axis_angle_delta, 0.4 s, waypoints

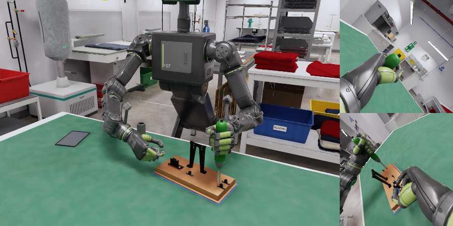R 503 158 87, -60 73 -34, 80 56 -20, 5, tips 18 33 106, 18 62 108, 6 43 74, -10 40 66, -21 39 59. L 599 339 215, 85 -52 5, -51 -85 -13, 0, tips 35 -63 103, 20 -36 70, 6 -35 69, -9 -31 65, -22 -30 63. Base. Camera 1270 567 562, -83 -42 -36, -46 89 1

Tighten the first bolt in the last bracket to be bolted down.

right position: 0.0 0.0 0.0; gripper: 0.4; thumb: 0.0 0.0 0.0; index: 0.0 0.0 0.0; middle: 0.0 0.0 0.0; ring: 0.0 0.0 0.0; little: 0.0 0.0 0.0
left position: 0.0 0.0 -0.3; rotation: -0.67 -0.67 -0.30 0.6; thumb: -0.1 -0.2 -0.2; index: 0.1 -0.8 -1.4; middle: -0.1 -1.2 -1.0; ring: -0.1 -1.3 -1.1; little: 0.0 -0.9 -1.5
base: 0.0 0.0 0.0
